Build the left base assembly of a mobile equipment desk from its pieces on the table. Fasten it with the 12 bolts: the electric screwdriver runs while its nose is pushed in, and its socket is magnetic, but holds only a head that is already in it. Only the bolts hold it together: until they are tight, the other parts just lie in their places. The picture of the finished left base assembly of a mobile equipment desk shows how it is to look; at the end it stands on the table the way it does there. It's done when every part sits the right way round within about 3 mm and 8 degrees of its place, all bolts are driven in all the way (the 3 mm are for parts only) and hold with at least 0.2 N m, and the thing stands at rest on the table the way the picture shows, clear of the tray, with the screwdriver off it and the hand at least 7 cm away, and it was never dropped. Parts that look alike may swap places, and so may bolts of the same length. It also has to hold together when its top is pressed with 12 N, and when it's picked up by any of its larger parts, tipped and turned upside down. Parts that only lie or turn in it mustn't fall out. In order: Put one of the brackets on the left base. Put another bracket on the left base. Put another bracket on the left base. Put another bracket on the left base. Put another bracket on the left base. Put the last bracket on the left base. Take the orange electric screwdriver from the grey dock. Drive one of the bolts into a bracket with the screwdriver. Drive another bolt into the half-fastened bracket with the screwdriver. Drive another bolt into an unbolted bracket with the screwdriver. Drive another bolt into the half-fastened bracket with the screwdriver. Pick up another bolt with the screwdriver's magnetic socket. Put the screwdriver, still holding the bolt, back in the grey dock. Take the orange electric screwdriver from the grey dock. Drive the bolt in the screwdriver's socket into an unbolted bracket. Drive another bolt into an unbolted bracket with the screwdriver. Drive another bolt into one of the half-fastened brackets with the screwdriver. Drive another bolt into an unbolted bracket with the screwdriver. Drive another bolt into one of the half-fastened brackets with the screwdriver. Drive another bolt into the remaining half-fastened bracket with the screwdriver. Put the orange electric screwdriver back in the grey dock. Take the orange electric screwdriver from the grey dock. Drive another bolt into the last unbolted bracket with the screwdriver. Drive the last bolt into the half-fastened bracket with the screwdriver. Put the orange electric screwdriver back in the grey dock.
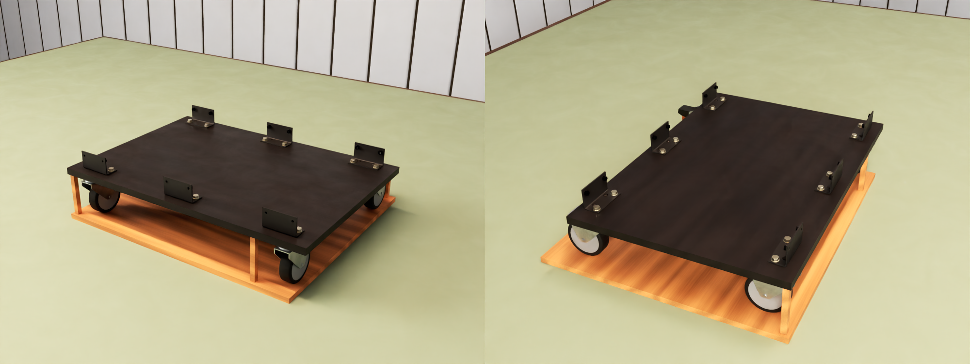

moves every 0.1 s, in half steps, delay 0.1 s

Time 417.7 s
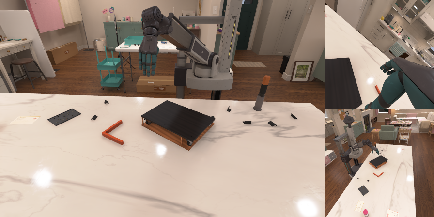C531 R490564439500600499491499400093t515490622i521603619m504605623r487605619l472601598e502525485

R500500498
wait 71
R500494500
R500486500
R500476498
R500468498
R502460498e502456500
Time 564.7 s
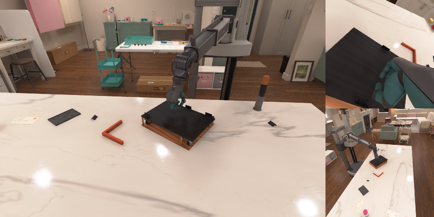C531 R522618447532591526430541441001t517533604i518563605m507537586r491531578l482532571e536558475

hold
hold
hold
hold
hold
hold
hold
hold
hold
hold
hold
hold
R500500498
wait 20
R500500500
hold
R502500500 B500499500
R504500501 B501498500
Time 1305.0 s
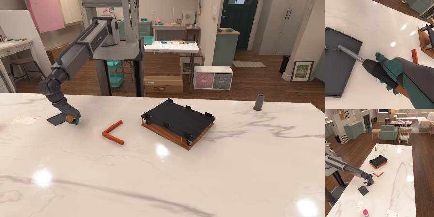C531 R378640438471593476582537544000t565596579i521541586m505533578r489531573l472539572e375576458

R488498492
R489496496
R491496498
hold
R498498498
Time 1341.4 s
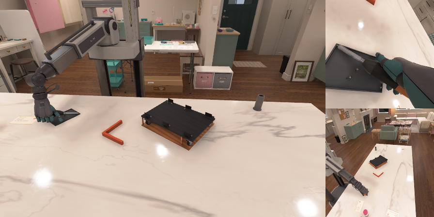C531 R344641454478593529543536417000t565596579i521541586m505533578r489531573l472539572e349576483

hold
R502500502
R500498500
R500498500
R498496500
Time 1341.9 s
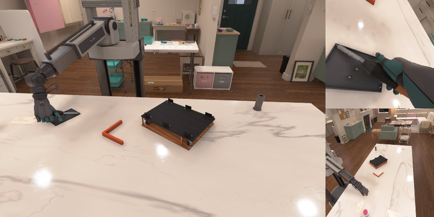C531 R344641454478593529543536417000t565596579i521541586m505533578r489531573l472539572e348576483

R496492499
R491490496498500502500
R485486497
R480482501
R476480501
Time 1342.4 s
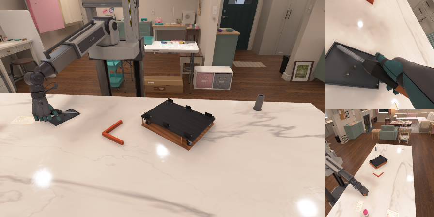C531 R341639454477593529543536417000t565596579i521541586m505533578r489531573l472539572e347575483

R474482502
R476486503
R484488502
R490492500
hold
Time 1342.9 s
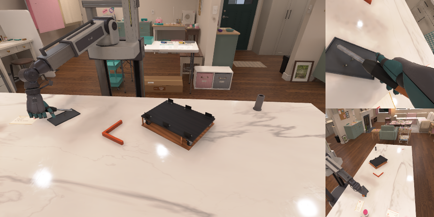C531 R336635455477593529543536417000t565596579i521541586m505533578r489531573l472539572e342571484

R500498500
hold
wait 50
R502496500
R512486497
R529474493498496502500
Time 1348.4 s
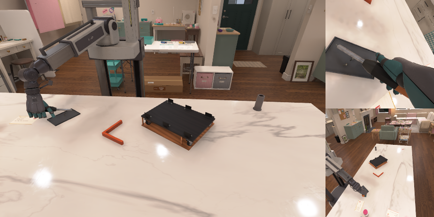C531 R336635455477593529543536417000t565596579i521541586m505533578r489531573l472539572e342571484

R556456483494490508500
R578444474489484515500
R590440473488480517500
R597442476487480515500
R597448478489482513500
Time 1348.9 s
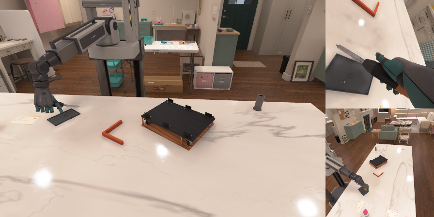C531 R352623450465592519548535420000t565596579i521541586m505533578r489531573l472539572e360561484

R600456479489482513500
R600458479488482511500
R598460480488484511500
R601460483488484509500
R605460484488484509500
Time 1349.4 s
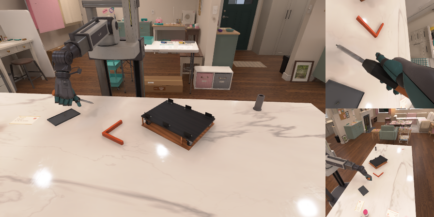C531 R378611444451587502556533424000t565596579i521541586m505533578r489531573l472539572e386552486

R605462484488484509500
R605468484487484507500
R603474485487486507500
R602478489487486507500
R605478494487484507500
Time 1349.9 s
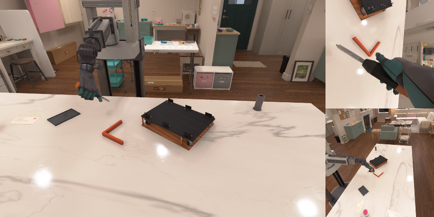C531 R407601439444581484564530429000t565596579i521541586m505533578r489531573l472539572e411547489

R604478499489484507500
R601478495489486505500
R597480492487486505500
R599480494487486505500
R601480495486486503500
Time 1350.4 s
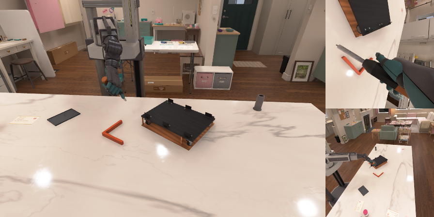C531 R436595437442574467571527435000t565596579i521541586m505533578r489531573l472539572e435546493

R603480495486484503500
R603478495487484505500
R604480497487484505500
R604482497484484504500
R606484496484484502500
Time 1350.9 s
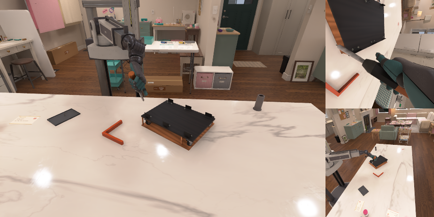C531 R465590435444565449578523442000t565596579i521541586m505533578r489531573l472539572e457546496

R606486498484484502500
R603488501484484502500
R601490504484482504500
R604492505482480502500
R605494509480480501500
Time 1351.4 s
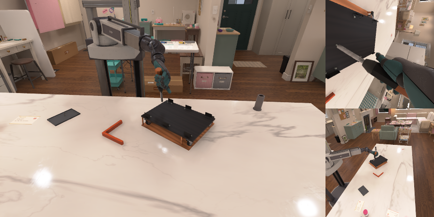C531 R495586435450554432586517451000t565596579i521541586m505533578r489531573l472539572e479548500

R604494513478478501500
R602494516478476501500
R594498516477476499500
R579502513477478499500
R559506509483482498500
